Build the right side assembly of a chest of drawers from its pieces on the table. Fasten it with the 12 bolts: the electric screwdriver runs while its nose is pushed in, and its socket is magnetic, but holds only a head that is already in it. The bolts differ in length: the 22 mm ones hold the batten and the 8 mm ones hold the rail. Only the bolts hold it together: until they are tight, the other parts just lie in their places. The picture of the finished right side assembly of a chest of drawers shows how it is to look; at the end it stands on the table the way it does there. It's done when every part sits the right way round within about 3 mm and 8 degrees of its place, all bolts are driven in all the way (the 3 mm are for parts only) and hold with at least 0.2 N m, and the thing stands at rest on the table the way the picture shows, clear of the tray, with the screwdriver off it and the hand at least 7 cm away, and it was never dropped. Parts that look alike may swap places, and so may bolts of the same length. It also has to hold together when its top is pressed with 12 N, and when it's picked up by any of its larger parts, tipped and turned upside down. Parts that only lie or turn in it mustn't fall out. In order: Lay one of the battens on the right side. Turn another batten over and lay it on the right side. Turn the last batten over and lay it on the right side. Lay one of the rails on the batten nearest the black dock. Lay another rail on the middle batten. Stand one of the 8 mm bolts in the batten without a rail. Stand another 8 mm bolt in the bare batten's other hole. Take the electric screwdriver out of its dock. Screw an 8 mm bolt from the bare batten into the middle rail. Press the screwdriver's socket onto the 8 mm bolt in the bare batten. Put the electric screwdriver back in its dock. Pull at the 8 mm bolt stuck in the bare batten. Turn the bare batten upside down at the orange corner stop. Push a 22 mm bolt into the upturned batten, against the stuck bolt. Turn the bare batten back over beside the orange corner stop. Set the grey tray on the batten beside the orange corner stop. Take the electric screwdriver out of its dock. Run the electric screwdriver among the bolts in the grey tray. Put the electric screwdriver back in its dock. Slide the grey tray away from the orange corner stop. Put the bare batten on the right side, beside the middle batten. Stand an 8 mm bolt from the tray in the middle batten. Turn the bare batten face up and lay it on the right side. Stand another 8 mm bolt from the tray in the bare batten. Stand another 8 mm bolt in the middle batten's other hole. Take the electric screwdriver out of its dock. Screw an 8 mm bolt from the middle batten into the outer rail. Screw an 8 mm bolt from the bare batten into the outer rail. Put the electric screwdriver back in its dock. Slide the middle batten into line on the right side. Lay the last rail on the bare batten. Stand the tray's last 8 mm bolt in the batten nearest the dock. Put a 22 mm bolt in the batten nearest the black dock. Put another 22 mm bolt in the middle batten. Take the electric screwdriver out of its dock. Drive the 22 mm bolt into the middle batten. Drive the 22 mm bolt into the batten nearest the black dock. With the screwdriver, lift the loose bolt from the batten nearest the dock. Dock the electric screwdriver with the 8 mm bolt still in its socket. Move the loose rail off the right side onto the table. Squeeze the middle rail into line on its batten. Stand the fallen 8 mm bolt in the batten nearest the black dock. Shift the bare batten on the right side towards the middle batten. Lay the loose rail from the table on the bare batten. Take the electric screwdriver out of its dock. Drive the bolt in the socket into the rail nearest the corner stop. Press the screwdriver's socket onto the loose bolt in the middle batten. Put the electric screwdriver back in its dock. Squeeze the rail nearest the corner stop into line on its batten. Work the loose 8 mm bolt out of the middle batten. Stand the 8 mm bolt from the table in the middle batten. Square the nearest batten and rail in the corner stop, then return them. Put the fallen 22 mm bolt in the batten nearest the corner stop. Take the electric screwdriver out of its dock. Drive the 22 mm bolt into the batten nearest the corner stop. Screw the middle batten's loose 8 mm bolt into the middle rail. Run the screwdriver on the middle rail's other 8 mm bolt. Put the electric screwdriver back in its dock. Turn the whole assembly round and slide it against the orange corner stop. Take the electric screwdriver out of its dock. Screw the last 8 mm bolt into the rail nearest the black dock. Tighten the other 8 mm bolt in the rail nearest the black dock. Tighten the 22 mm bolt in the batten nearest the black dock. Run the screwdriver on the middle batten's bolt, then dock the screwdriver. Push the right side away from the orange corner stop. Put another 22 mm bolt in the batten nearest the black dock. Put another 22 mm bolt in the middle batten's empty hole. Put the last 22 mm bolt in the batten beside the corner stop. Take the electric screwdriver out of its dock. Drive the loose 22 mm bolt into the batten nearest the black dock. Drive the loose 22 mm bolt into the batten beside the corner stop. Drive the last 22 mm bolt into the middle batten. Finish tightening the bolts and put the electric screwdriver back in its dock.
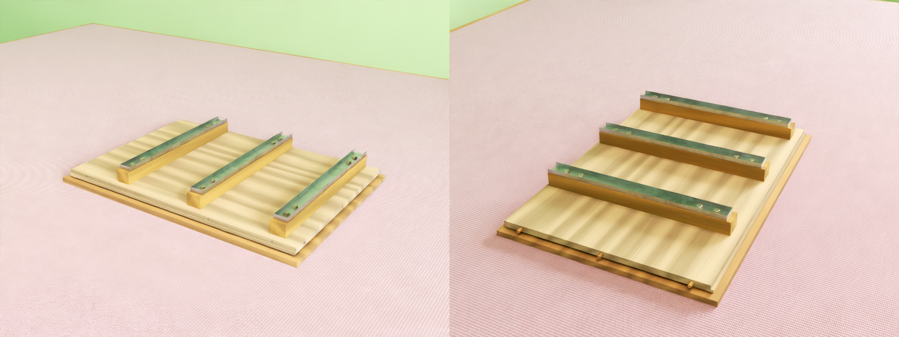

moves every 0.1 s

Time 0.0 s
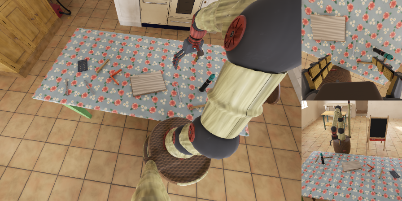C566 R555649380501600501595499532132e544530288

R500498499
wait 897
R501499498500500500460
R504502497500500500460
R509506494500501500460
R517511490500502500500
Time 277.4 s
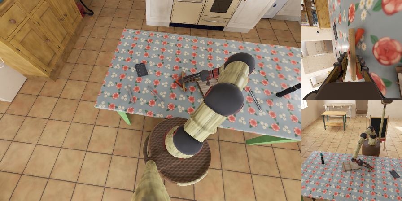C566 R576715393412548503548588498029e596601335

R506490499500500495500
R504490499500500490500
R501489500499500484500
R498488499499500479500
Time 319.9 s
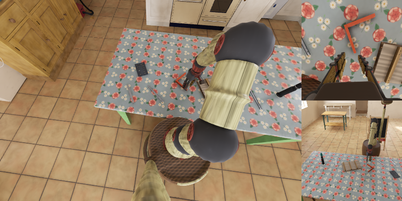C566 R571700370501600501590499544045e553551305

R446499494500494501500
R446500495500495501500
R446501496500495501500
R447501495500494501500
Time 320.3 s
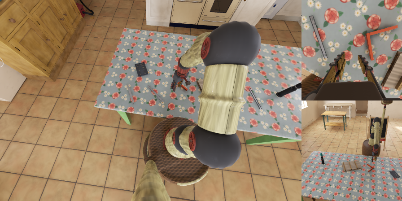C566 R548701368501600501586498551045e544549303

R448501494500494502500e481503497
R448500493500494502500
R448500493500494502500
R451499495500495501500
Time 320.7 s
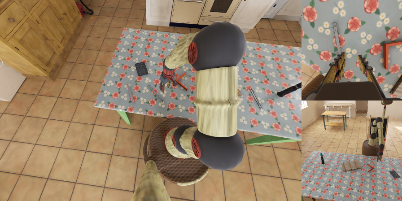C566 R526700366501600501581499559045e535548301

R458502496500495501500
R467505498500496502500
R478508498500498502500
R487508499500499501500
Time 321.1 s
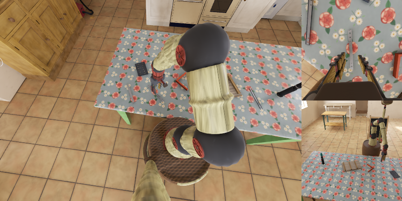C566 R511703364501600501578499563045e530550303

R494506500500499501500
R499504500
hold
hold
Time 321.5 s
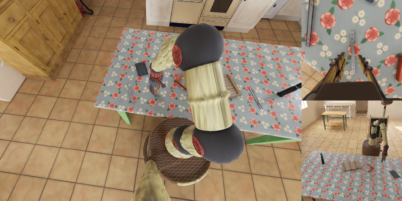C566 R509705364500600501577499564045e528551304

R501499499
hold
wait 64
R501499499500500500488
R502501499
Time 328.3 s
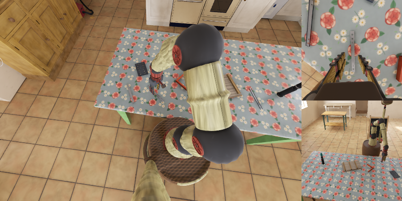C566 R509706364500600501577499564045e528551305

R503504500
R503508500
R503511501500500501490
R503513501
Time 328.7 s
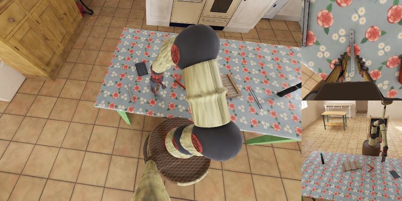C566 R510710364500600501577500563025e528554307

R503513500
R502512500
R502510500
R502508499
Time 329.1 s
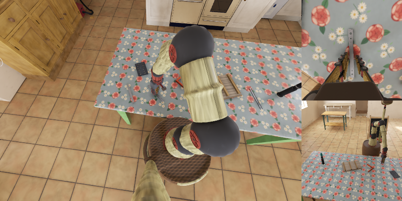C566 R511716365500600500577500564026e527557311

R501505499
R500503500
R500501500
hold
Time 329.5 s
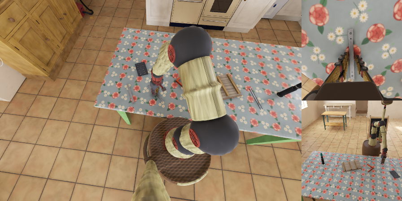C566 R511717365500600501577500564026e527558312

hold
hold
hold
hold
hold
hold
hold
R501499499
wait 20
R501498500500501500474
hold
hold
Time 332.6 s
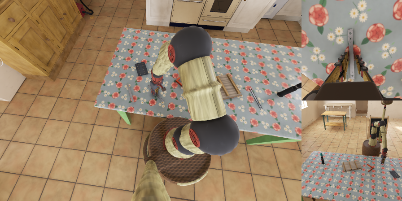C566 R511717365500600501578500563024e527558312

R501499499
hold
hold
hold
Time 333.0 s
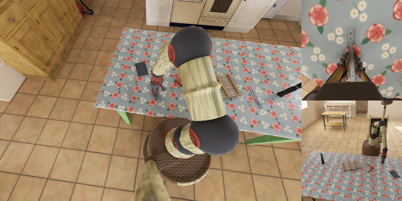C566 R511717365500600501578500563014e527558312

hold
hold
hold
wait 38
R500498499
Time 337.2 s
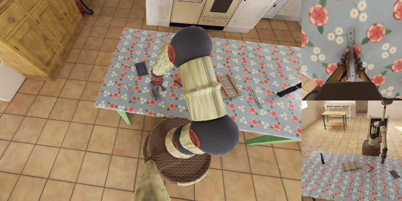C566 R511717365500600501578500563014e527558312

R500495499
R501491500
R501484500
R501478500
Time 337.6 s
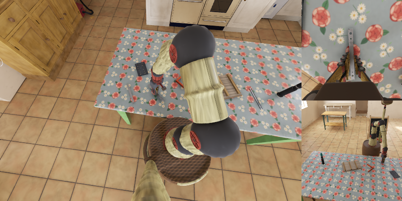C566 R511713365499600501578500563014e528556310

R502472499
R506471499500502500500
R513474502500507500500
R522481503500513500500
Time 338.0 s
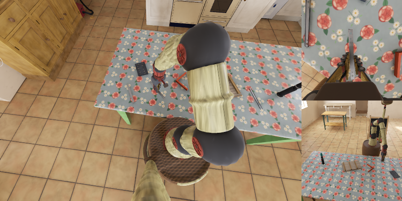C566 R514702365499600501582500557014e531550304

R533487505499520500500
R543492505499526499500
R549496505500530499500
R552497505500532499500
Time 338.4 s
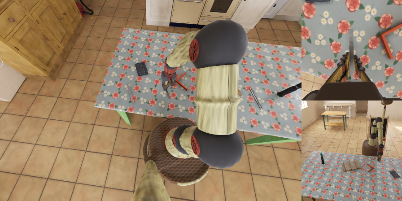C566 R530699367499600501596501528014e537548302

R554498506500533499500
R554499506500533499500
R554499507500533498500
R554499507500533498500
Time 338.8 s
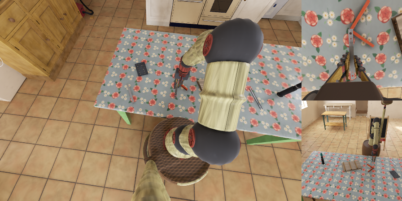C566 R555699371499600501596501474014e546549304

R554499507500533498500
R555498507500533499500
R554497508500534499500
R554498507500534499500
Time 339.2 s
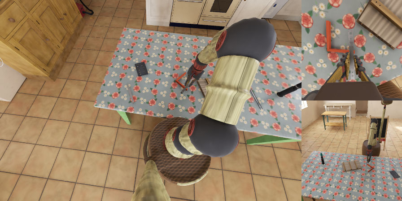C566 R578699374499600501572501431014e555551308

R553498507500533498500
R553498506500533498500
R553498506500533498500
R554498506500533499500
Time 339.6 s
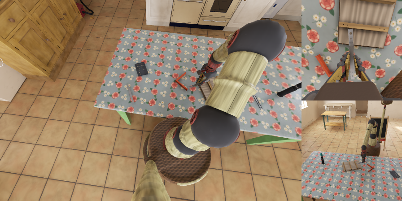C566 R601699377500600500532501405014e565554311

R553498506500533499500
R553498506500533499500
R553497506500533498500
R553497507500533498500
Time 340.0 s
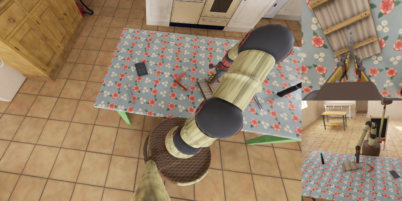C566 R621698379500600500490500401014e577559315

R553497507500533499500
R553498507500533499500
R554499507501533499500
R554499507501533499500
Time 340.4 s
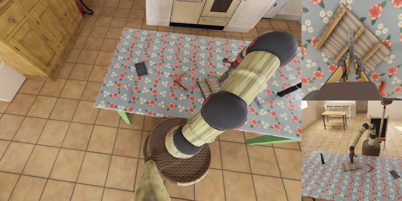C566 R646698383500600500439500421014e589566319

R554498507500533499500
R552498506500533498500
R548500506500531498500
R542502505500527499500
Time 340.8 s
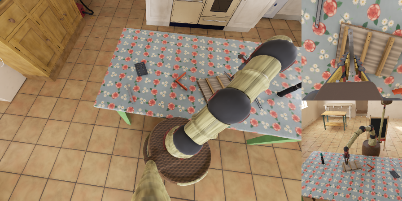C566 R667699386500600500410500457014e600575322

R534506503501522499500
R524510501501516499500
R513512500501509499500
R505512500500504499500
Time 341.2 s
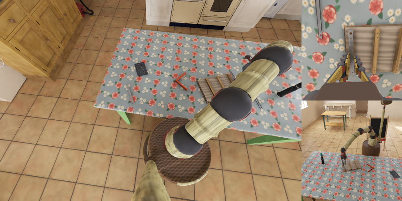C566 R676704387500600500403500476014e607584324

R500510499500501499500
R499506499
R499502499
hold
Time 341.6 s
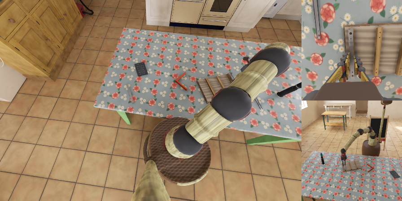C566 R676707387501600500403501477014e608586325

R500499499
hold
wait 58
R498499499
hold
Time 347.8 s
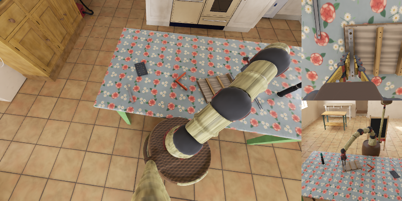C566 R677707387501600500403501477014e608586325

R498500499499500500500
R498500499
R498501499499500501500
R499500498
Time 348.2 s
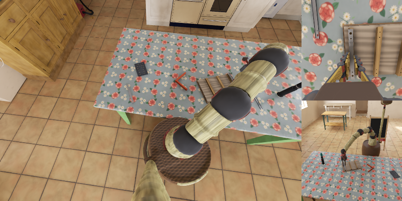C566 R676708387500600499403500477014e608587326

R499500498
hold
hold
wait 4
R499499499
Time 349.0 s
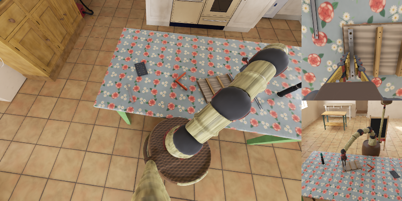C566 R676708387500600499403499477014e609587326

R500501499
R500502499
R500501499
R499500499
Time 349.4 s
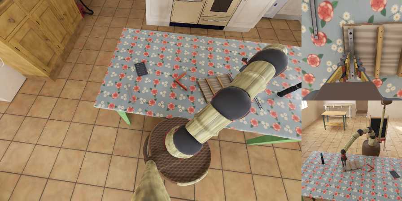C566 R676710387500600499403499477014e609588326

hold
hold
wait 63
R499499498
hold
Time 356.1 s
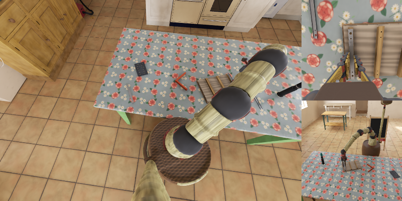C566 R676710387500600499403500477014e609588326

hold
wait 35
R499498499500500500514
R499498499500500500507
hold
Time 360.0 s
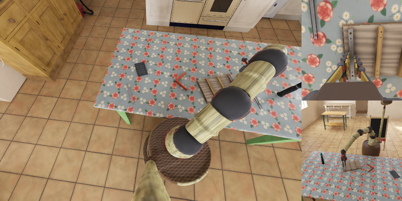C566 R676710387500600499403499477014e609588326

hold
hold
hold
R499498498
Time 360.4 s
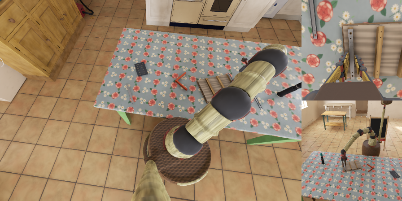C566 R676710387500600499403499477021e609588326

hold
hold
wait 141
R500496499
R500492499
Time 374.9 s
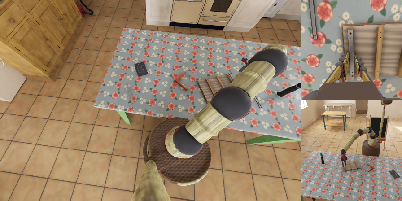C566 R676710387500600499403499477021e609588326

R499486498
R498480498500499500524e497498498
R492477498500497500500
R482479497500493500500
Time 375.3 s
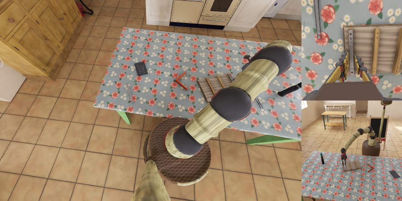C566 R674702386500600499403499475021e606583324

R471482497500489500500
R461489496500484500500
R452495495500481500500
R448496494500479500500
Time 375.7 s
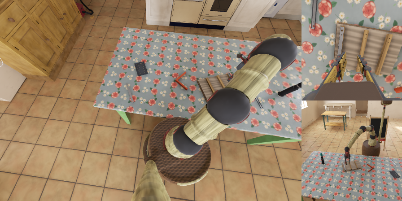C566 R659697385501600499411500454044e597572322

R446498494500477501500
R446499493500477501500
R447500492499477501500
R448499492500477501500
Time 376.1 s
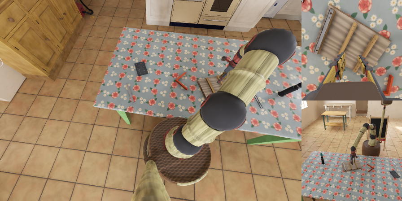C566 R640697383501600499428501430045e585563319

R447499493500477501500
R445499494500477501500
R445499495500477501500
R445500495500478501500
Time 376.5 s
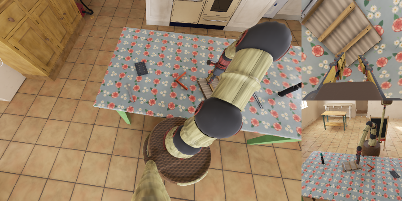C566 R614698380502600500460500408045e573557315

R446499494500478501500
R447499493500477501500
R446499493500477501500
R445499493500477501500
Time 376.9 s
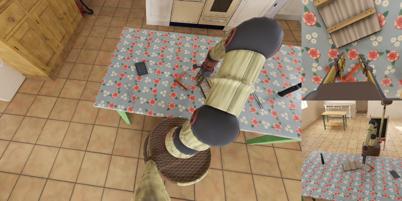C566 R595698378502600500489500401045e562552312

R445499494500477501500
R445498495500478501500
R445499494500478501500
R446499493500477501500
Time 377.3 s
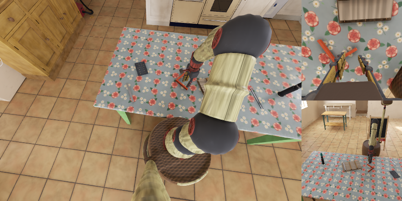C566 R572698376503600501522500403045e552549309

R447499493500477502500
R446499494499477502500
R446500494500478501500
R445500494500478501500
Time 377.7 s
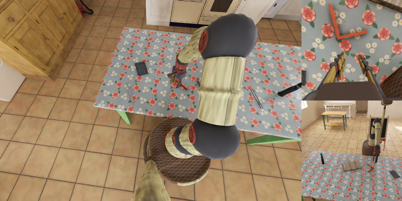C566 R546699373502600501557499418045e542548307

R445499494500477502500
R446498494500477502500
R447497493500477502500
R446497494500477502500
